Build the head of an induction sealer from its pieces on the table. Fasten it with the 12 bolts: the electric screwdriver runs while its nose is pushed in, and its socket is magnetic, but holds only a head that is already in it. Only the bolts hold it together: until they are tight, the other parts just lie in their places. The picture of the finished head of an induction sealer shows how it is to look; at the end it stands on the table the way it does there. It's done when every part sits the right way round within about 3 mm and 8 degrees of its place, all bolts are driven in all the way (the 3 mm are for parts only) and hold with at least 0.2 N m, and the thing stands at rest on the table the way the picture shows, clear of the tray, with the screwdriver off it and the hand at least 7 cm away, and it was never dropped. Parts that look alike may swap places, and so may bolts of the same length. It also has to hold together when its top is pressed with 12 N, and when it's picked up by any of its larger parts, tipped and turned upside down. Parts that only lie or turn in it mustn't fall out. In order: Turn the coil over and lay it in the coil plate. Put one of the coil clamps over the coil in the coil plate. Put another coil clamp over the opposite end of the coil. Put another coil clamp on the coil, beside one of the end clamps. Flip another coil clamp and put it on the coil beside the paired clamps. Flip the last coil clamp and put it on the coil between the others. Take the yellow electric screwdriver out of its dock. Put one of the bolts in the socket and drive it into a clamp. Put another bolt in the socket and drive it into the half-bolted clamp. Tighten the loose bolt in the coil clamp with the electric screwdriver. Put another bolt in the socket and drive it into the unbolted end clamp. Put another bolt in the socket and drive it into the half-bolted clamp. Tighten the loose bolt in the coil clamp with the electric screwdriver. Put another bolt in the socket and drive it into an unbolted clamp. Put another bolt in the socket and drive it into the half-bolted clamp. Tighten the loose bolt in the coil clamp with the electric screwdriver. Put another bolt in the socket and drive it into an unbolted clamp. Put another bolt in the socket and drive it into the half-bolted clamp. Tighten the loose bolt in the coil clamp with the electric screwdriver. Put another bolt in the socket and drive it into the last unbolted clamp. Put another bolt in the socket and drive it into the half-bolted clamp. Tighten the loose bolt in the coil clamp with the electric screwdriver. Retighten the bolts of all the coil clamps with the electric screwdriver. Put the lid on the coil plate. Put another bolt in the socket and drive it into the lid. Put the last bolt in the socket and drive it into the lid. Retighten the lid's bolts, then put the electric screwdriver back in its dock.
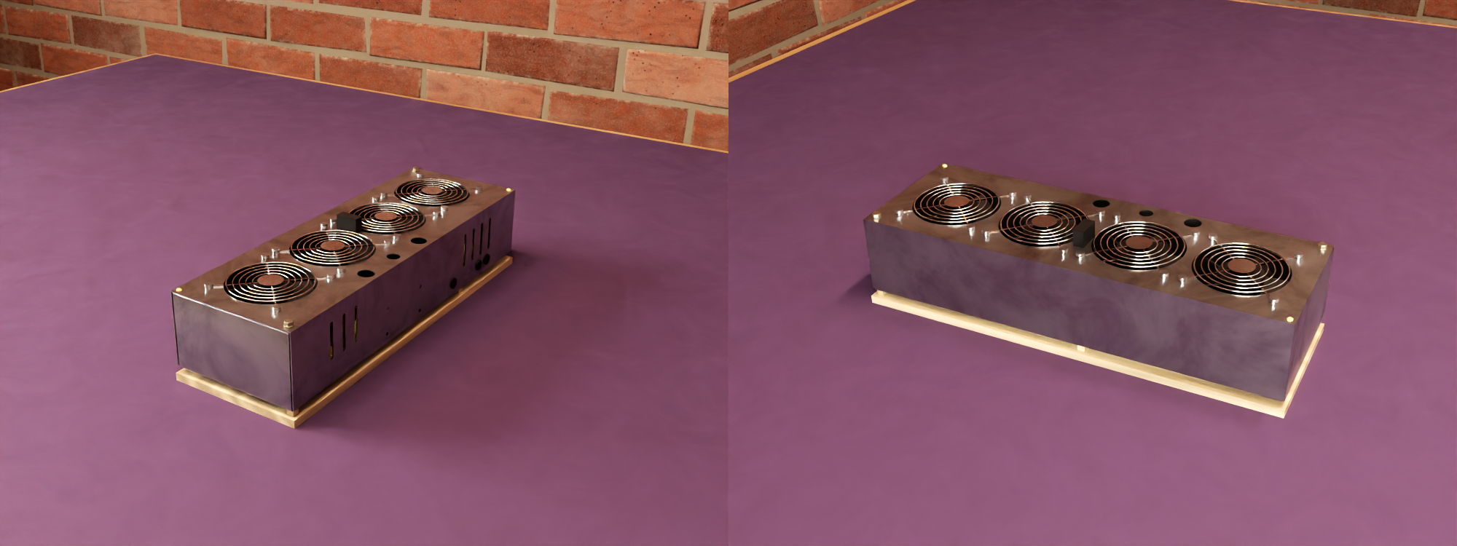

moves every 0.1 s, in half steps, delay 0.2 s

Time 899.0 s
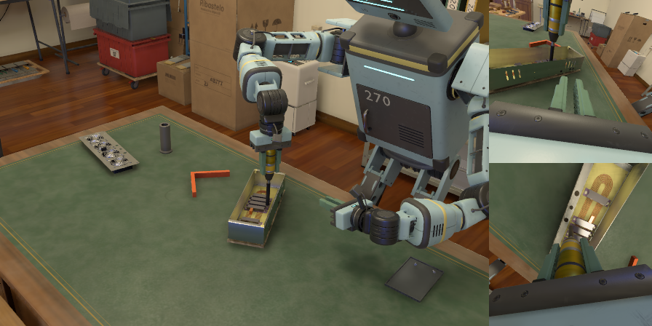C529 R520694590501600497407500464032e504623666 L557702564444518581582501557012e661690547

R510504527
R503510510
R500516502
R500516500
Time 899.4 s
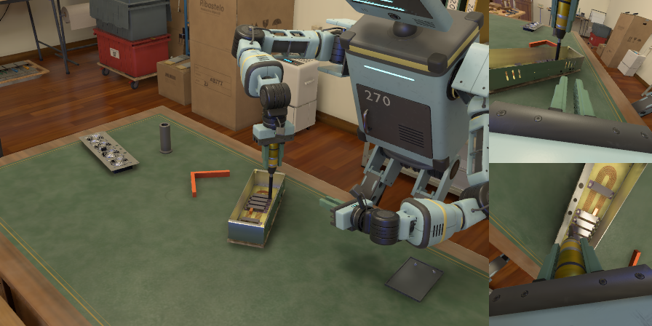C529 R522693595501600497407500464032e503623670 L557702564444518581582501557012e661690547

R500512502
R500508502
R498504502
R498502504
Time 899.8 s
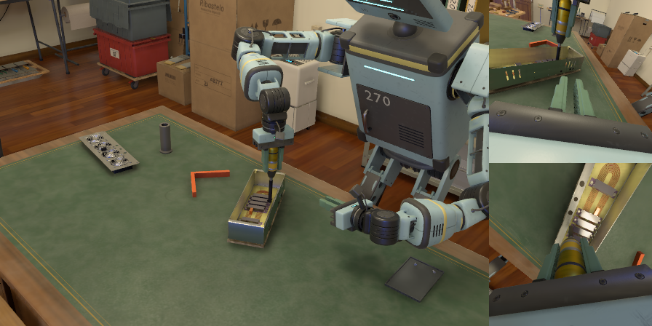C529 R522696596501600497407500464032e503624670 L557702564444518581582501557012e661690547

R496502502
R496502500
R498502496
hold
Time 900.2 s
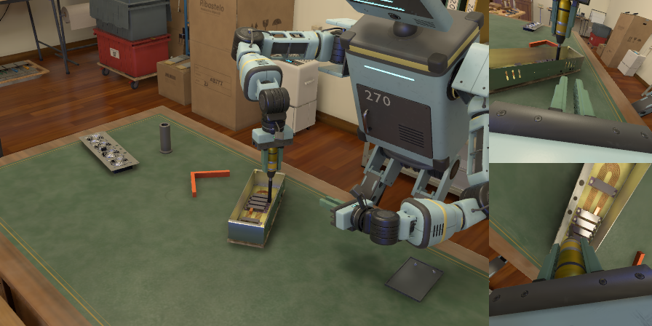C529 R522696596501600497407500464032e503625670 L557702564444518581582501557012e661690547

R500506498
R500506500
R500510502
R500512502
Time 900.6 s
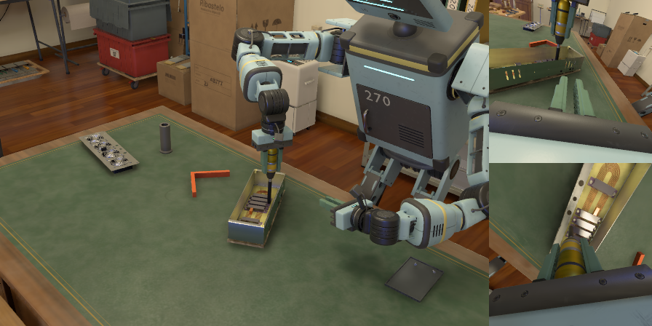C529 R522697596501600497407500464032e503625670 L557702564444518581582501557012e661690547

hold
hold
R500508502
hold
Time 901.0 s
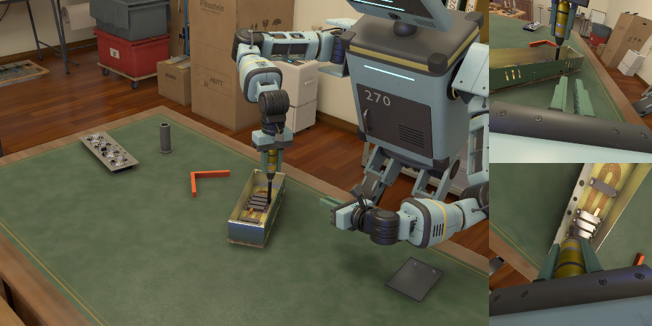C529 R522698596501600497407500463032e503625670 L557702564444518581582501557012e661690547

hold
hold
R500502502
R500496502
hold
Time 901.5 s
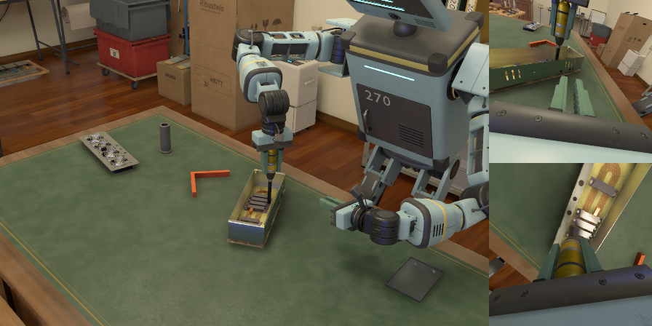C529 R522697596501600497407500464032e503625670 L557702564444518581582501557012e661690547

hold
R500508502
R500514502
Re502500496
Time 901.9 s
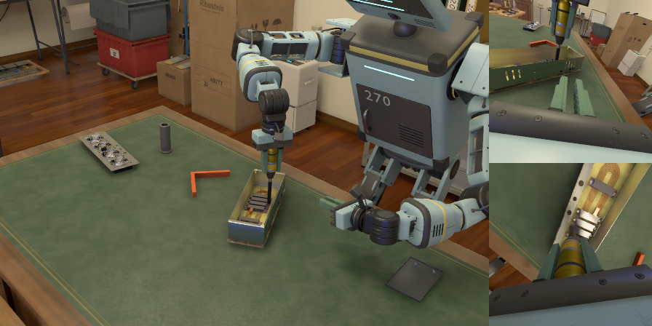C529 R522697596501600497407500464032e503625670 L557702564444518581582501557012e661690547

hold
hold
hold
R500500500
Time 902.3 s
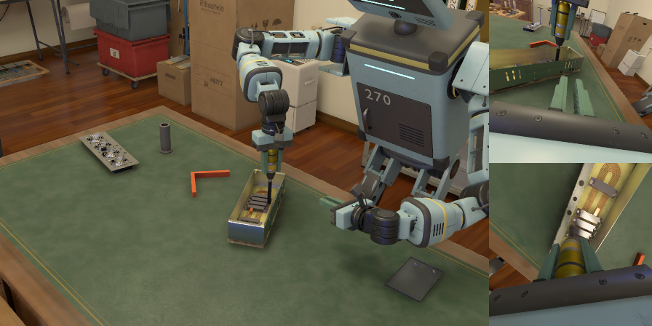C529 R522698596501600497407500463032e503625670 L557702564444518581582501557012e661690547

R500496500
R500498500
hold
hold
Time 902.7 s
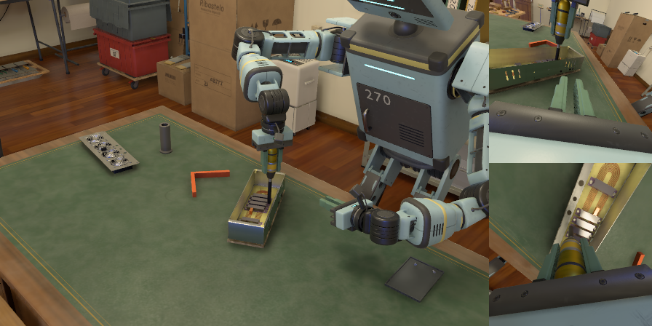C529 R522697596501600497407500464032e503624670 L557702564444518581582501557012e661690547

hold
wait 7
R500500502500498500500
R500500500500494500500
hold
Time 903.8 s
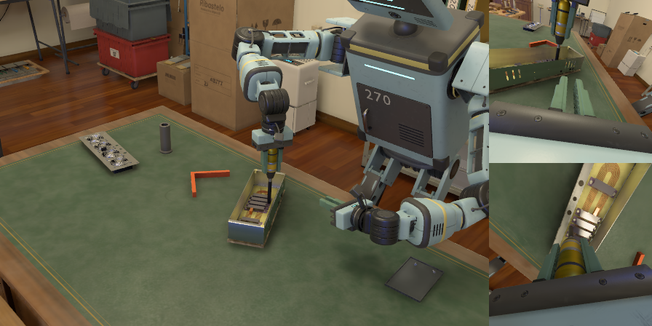C529 R522697596501600497407500463032e503624670 L557702564444518581582501557012e661690547

R500498500
R500494500500498500500
R498490500
R500486500
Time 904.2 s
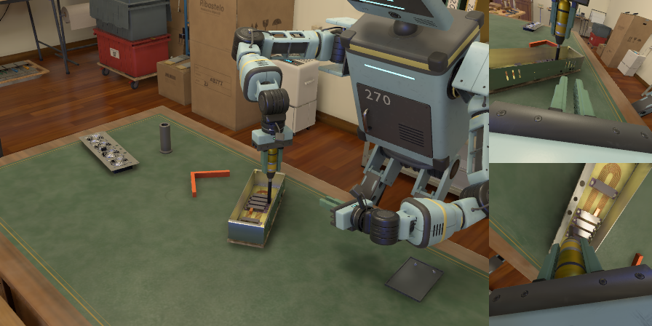C529 R522697596501600497408500461032e503624670 L557702564444518581582501557012e661690547

hold
R500496500
hold
hold
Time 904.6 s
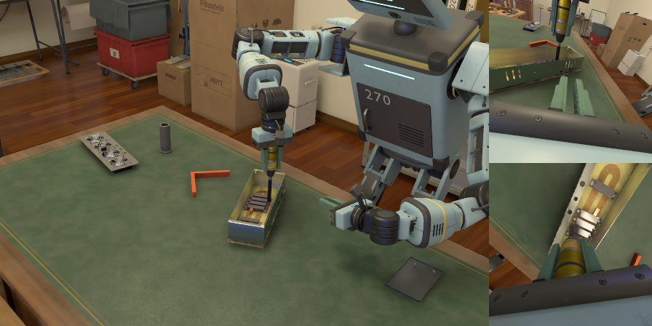C529 R522695596501600497408500460032e503624670 L557702564444518581582501557012e661690547

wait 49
R500490500
R502480504
R506480521
R513490537
R510502531
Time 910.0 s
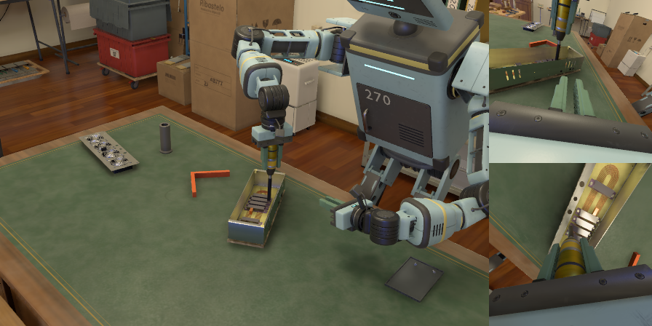C529 R522693596501600497408500460032e503623671 L557702564444518581582501557012e661690547

R503510512
R500516500
R500516498
R502512500
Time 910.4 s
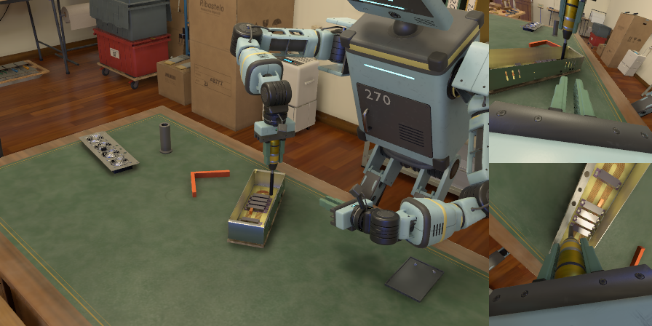C529 R523694601501600497408500460032e502623675 L557702564444518581582501557012e661690547

R502508502
R500504502
R498502504
R496502502
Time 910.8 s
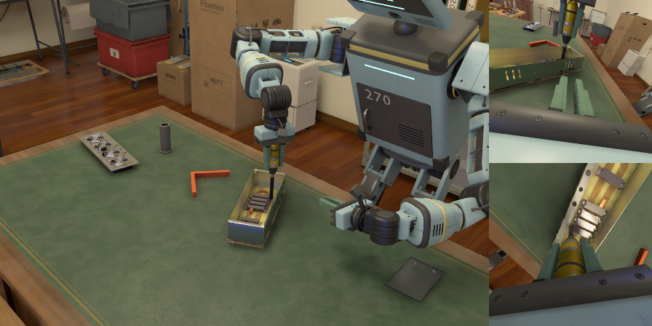C529 R524696601501600497408500460032e502624675 L557702564444518581582501557012e661690547

R496502498
R496502496
R498504496
R500508498
